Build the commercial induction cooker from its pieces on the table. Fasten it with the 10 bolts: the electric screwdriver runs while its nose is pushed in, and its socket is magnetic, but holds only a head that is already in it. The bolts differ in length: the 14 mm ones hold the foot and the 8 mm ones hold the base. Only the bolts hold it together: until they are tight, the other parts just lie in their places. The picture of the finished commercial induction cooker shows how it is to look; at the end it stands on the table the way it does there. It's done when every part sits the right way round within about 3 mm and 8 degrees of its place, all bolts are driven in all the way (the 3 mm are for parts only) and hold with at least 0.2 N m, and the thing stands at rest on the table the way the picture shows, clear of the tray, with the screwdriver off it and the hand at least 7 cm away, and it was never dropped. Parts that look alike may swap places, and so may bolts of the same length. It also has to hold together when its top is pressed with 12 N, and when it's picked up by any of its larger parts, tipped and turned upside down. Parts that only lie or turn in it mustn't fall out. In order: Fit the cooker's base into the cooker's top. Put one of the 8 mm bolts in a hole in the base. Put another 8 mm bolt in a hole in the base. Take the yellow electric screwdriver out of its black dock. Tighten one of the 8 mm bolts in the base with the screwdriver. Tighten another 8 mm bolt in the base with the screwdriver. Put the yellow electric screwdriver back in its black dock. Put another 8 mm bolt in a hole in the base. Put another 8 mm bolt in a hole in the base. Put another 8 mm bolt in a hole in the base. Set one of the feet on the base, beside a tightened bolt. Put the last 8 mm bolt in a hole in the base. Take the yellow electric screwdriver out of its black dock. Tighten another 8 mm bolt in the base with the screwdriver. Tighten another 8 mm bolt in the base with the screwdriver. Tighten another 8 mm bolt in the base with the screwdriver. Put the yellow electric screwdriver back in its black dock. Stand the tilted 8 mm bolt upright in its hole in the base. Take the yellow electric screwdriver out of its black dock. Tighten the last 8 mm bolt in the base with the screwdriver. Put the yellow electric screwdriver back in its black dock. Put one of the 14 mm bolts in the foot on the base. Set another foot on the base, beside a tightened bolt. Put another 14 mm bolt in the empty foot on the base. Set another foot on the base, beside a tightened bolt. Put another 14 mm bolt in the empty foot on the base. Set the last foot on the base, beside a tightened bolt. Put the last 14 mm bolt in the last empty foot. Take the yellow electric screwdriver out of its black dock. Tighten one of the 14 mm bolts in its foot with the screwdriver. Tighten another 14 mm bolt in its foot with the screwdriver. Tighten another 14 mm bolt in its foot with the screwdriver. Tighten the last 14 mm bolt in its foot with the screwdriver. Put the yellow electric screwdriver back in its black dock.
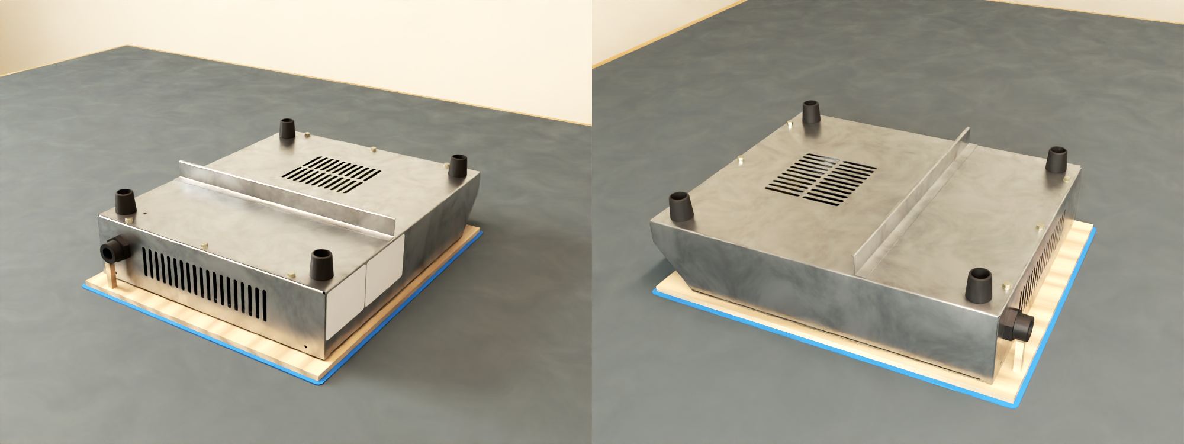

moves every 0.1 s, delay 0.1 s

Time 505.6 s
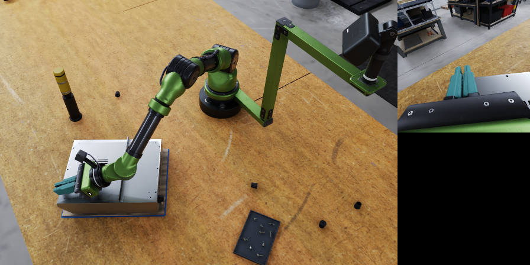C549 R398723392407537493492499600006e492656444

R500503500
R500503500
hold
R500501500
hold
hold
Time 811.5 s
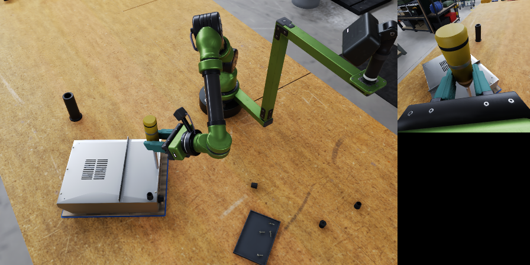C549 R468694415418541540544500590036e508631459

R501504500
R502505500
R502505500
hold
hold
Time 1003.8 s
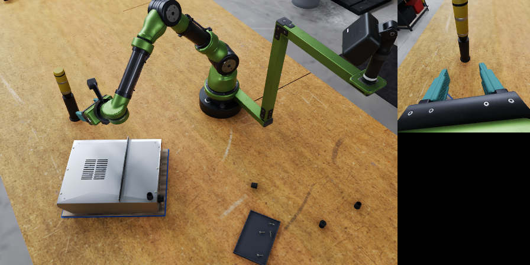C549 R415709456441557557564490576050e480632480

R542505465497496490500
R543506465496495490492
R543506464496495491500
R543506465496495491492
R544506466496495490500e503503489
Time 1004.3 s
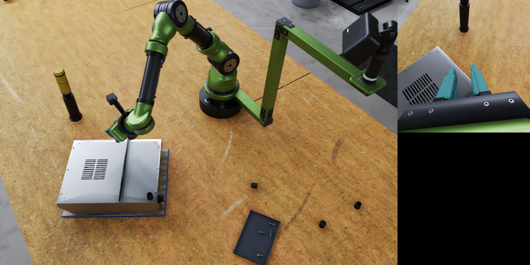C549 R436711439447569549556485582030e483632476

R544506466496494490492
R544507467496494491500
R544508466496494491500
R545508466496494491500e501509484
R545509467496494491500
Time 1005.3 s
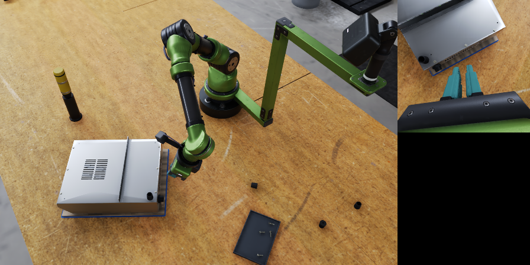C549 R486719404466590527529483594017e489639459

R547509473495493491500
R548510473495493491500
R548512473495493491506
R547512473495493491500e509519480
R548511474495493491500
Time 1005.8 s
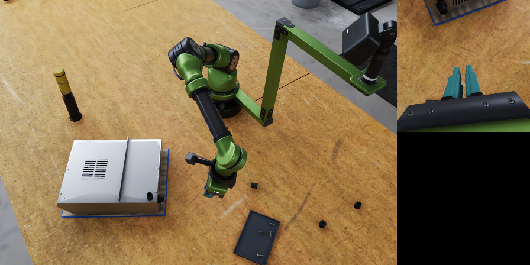C549 R512725389478596516514487598013e494647449

R549511474495492491500
R549511475494492492500
R547511476494493492500
R541510478495494493500e516520485
R534508482496495494500
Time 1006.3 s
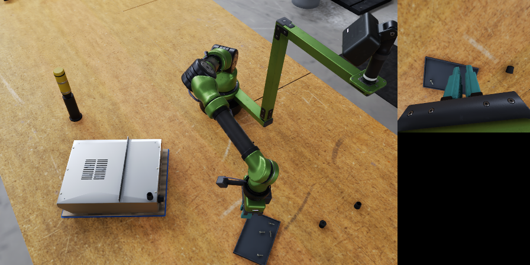C549 R538731376493600505499495600013e504657438

R525506487497496495500
R516504491498497497500
R508503495
hold
hold
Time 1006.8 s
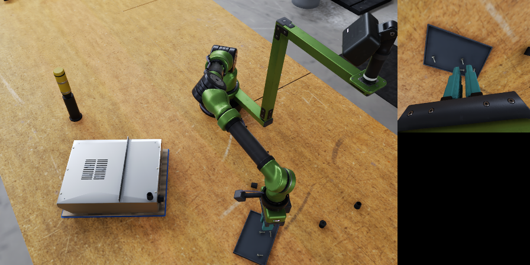C549 R551734369500600500492499600013e510664434

hold
hold
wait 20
R497503499500499499500
R493508499
R488513499500499500500
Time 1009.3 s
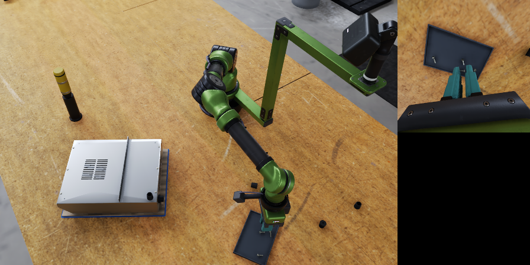C549 R550735369500600500492500600013e509664434

R485516499500498500500
R487517499
R492515499
R496511499
R498507500
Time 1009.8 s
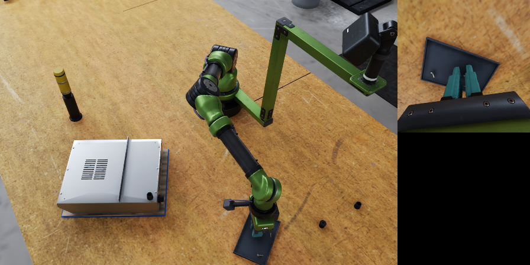C549 R544743368500600500490500599013e505668434

R500504500
R500502500500499500500
R500501500
hold
hold
hold
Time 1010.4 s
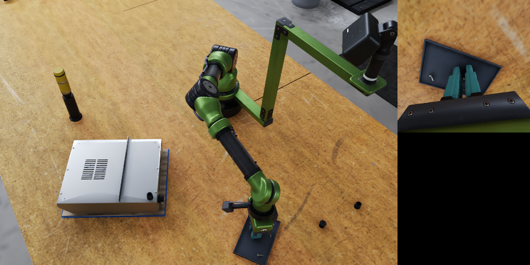C549 R544745368500600500489500599013e505668433

hold
hold
hold
hold
hold
hold
hold
R500500500500500500487
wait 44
R500499500
R500497499
R500493499
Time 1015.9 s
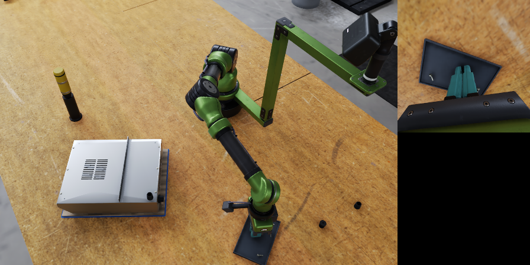C549 R544744368500600500489500599005e505668433

R500491500
R498489501500500501500
R495489501499500503500
R488489502498500506500
R481490504498499510500e498488505
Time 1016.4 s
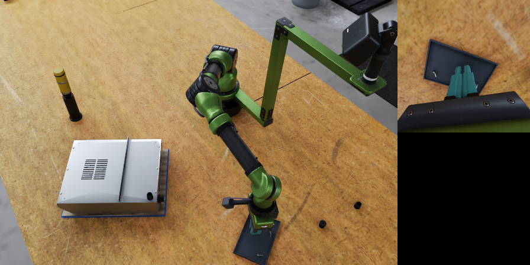C549 R542739369497600499489501599005e505663435

R471487506497499515500
R463484508496498519500
R456481510496498523500
R452479511495498526500
R450477511495498527500
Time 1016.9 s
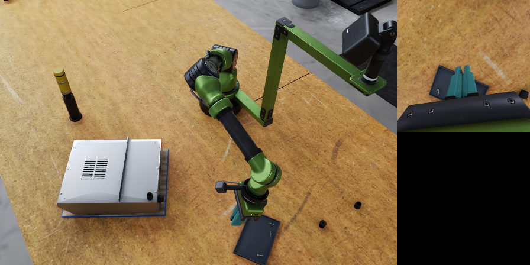C549 R526732372469595492486503599005e505654440

R449476511495498527500e504478515
R449477512495498527500
R448479513495498527500
R448481514496499527500
R449484515496499527500
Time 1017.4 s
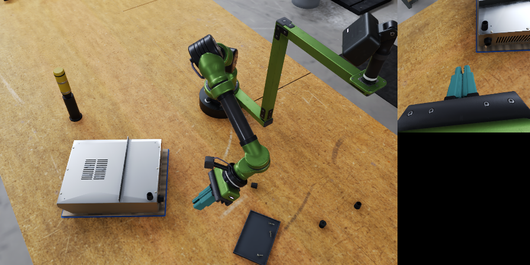C549 R498720378428567481479505598005e507641448

R450488515496499526500
R453492514497499525500e500503497
R460496513498499521500
R469499512498500517500
R480502509499500512500
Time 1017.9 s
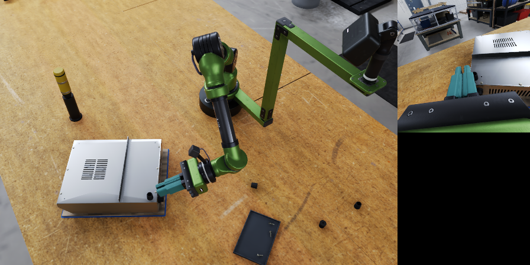C549 R470714386406524476475501597005e509641448

R488505505500500507500
R494506502500500503500
R498505501
hold
R500501500
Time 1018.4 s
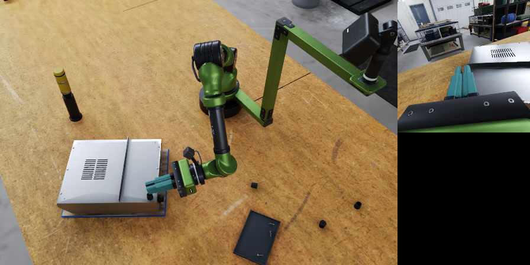C549 R466716388404515476475499597005e509644446

hold
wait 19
R500501500
R500502500
R500504500
R500506501
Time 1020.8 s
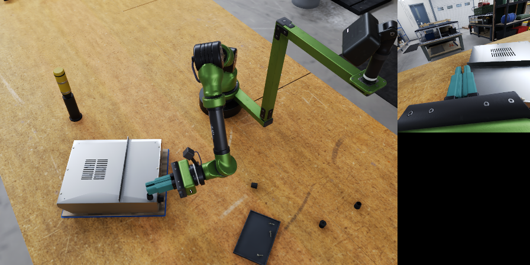C549 R465717388404515476475499597005e509645445

R500507501
R500506500
R500504499
hold
R500501500
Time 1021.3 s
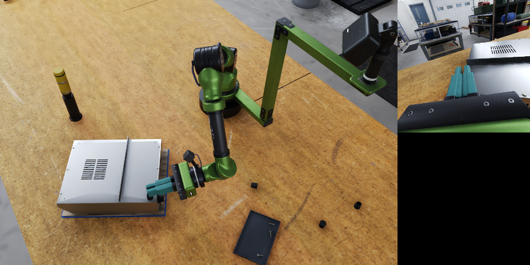C549 R466720388404515476475499597005e509646444

hold
R500501500
R500501500
R500501500
R500502500
hold
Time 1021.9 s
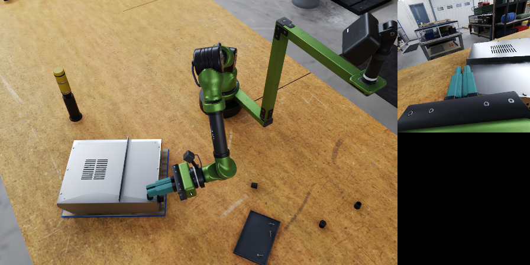C549 R466720388404515476475499597005e509646444

hold
hold
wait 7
R500500500
hold
R500499500
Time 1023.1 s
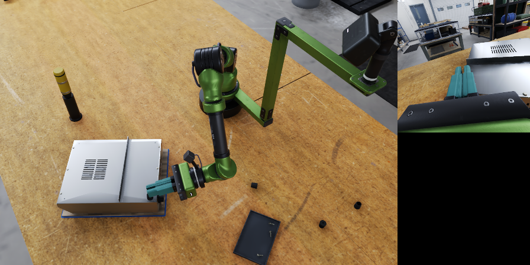C549 R466720388404515476475499597005e509646444

hold
hold
R499500501
hold
R499501500
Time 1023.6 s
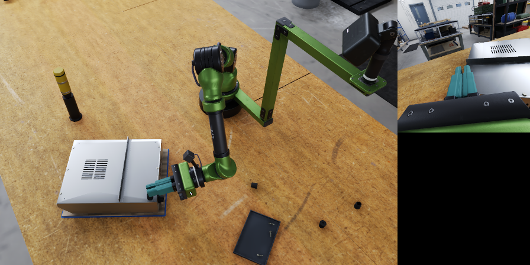C549 R465720389404515476475499597005e509646444

hold
R500502500
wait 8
R500501500
R500500500
R500499500
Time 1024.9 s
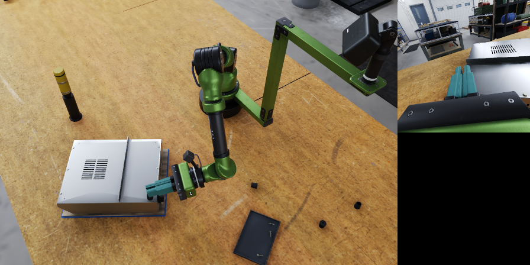C549 R465720388404515476475499597005e509646444

hold
R501499500
hold
hold
R500501500
hold
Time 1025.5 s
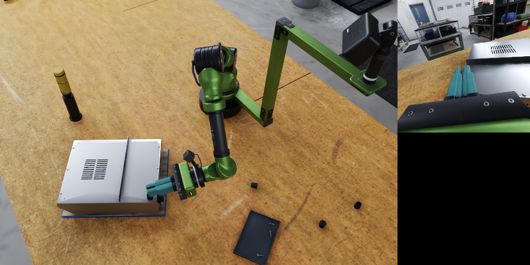C549 R466720388404515476475499597005e509646444

R499502500
hold
hold
hold
hold
hold
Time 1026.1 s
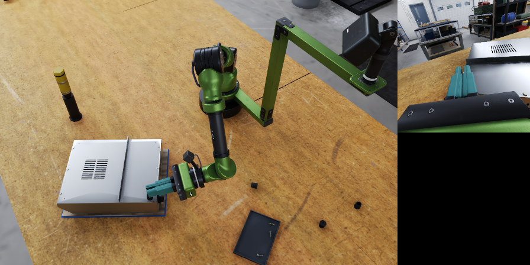C549 R465720388404515476475499597005e509647444

hold
hold
hold
hold
hold
R501501500
R502501500
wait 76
R500500500500500500514
R500500500500500500506
hold
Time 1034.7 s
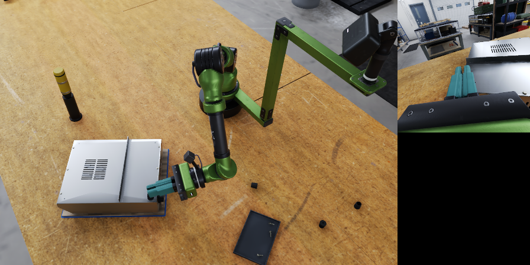C549 R466720388404515476475499597005e509647443

hold
hold
R500499500
R500497500
R500494501
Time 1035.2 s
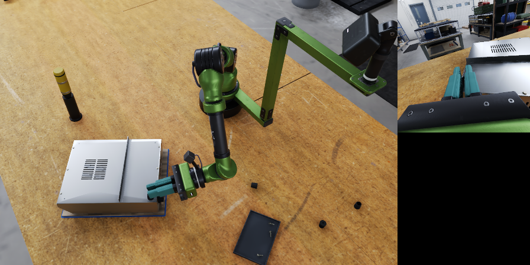C549 R466720388404515476475499597011e510646444

R500492501
R502491501500500499500
R504491500499500497504
R510493500499500494500
R516495500499500490508e495489511
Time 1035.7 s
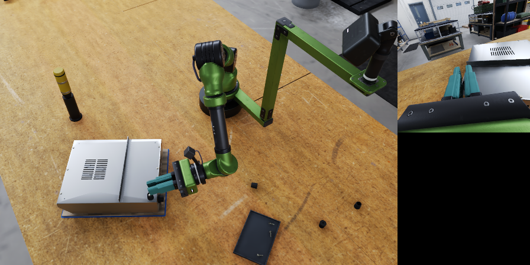C549 R467716389405518476475501597011e510642447

R524499501498501485500
R531503502498502480510
R537506505497502476500
R541507507497502473505
R544509508498503472500e487490516
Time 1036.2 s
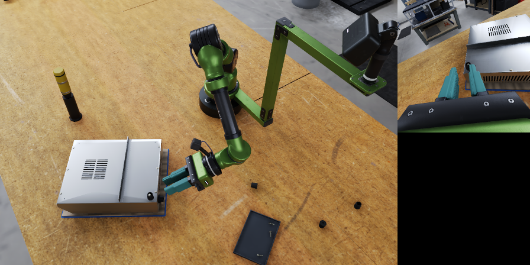C549 R481716390414544476479511597025e507636454

R546510508498504472500
R546511509498505472500
R545512510499505472500
R545513511500506472500e480503507
R545514512501506472500
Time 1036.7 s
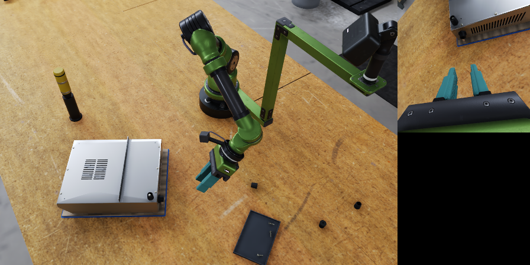C549 R505722395446581479495521598030e500632461

R544515514501506472500
R544516515502507472500e473515501
R542516514503507473500
R541517514503507473500
R537516514504507475500
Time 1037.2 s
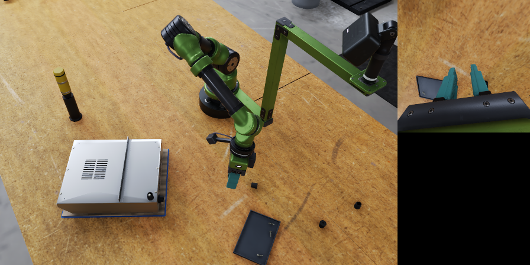C549 R531730403495599487519514597030e484641461

R531514514504506478500e474526496
R523514511503505484500
R515515507502503490500
R507513504502501494500
R502510501
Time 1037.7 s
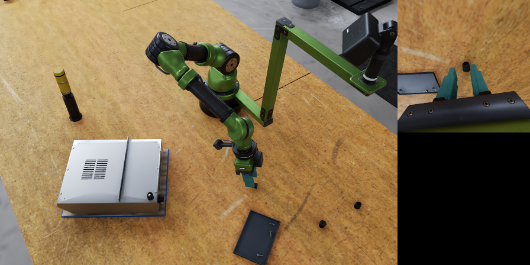C549 R545738409525597492530501595030e476651459

R500506500
R500503500
hold
hold
hold
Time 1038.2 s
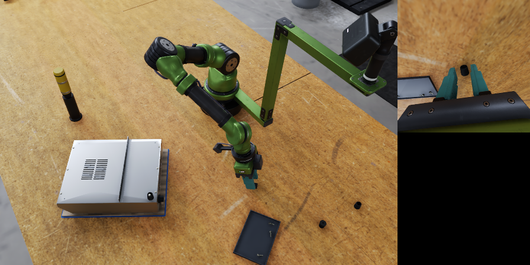C549 R545740409526596492530500596030e476652458

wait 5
R501502500
R501505500
R500508500
R500508501
R500506501
R500504500
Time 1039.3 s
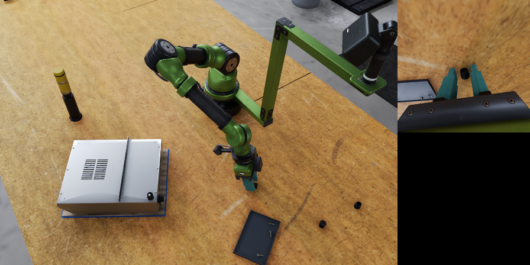C549 R545743409526596492530500596030e476653457

hold
hold
R500500500500500500470
hold
hold
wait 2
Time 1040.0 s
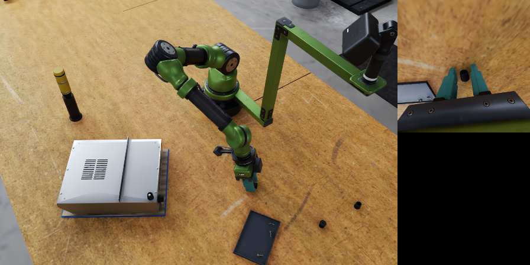C549 R545744409526596492530500596025e476653457

hold
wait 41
R500499500
R500497500
R500495500
R500493500
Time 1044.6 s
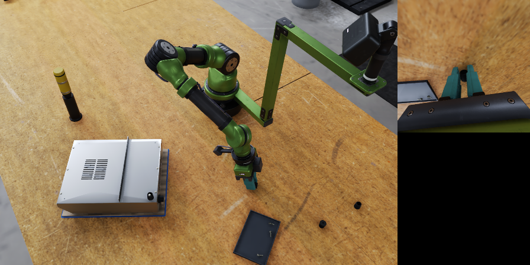C549 R545743409526596492530500596017e476653457

R498492501500501501500
R496491502501501502500
R491490503503501505500
R484489504505502508500e506490504
R476487507508503512500
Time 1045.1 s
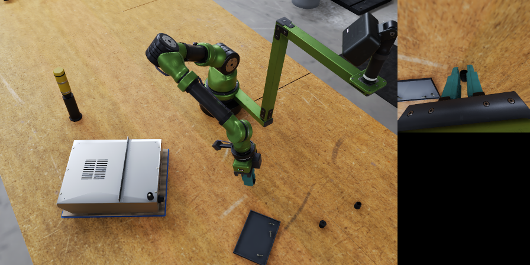C549 R541738411519598495532498595017e477648460

R468486511511504517500
R461483514512505520500
R455480517513505522500
R451479520515506524500e522480505
R451479521515506525500
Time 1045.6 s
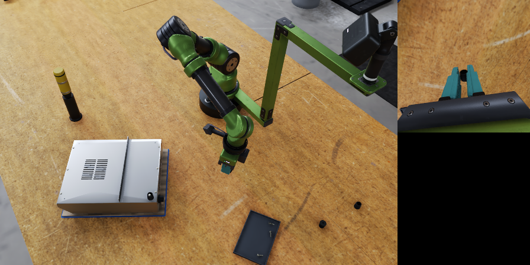C549 R519728418483597518543491590017e488637464

R451480522515506525500
R451481523515506525500
R452482523515505525500
R452485522514505525500
R452489522515505525500e508505488
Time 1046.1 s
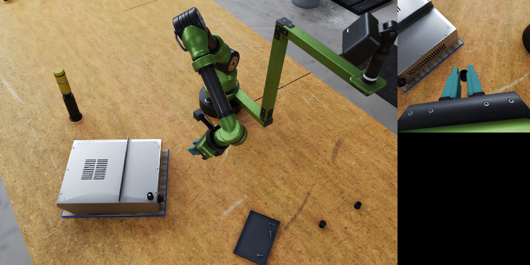C549 R496719429450575542555490583017e496632463

R452493522515504525500
R455498520515504525500
R458502518514504524500
R465506513512503520500
R474508509509502515500
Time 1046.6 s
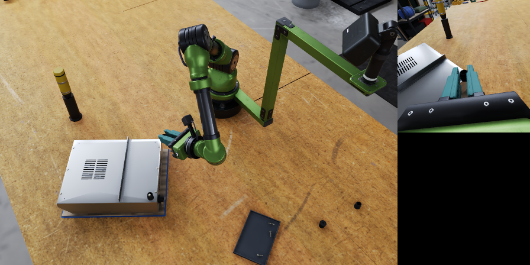C549 R472717440430534562565497576017e500638454

R483510506506501511500
R491512503504500506500
R496511501502500503500
R499508500
R499505500
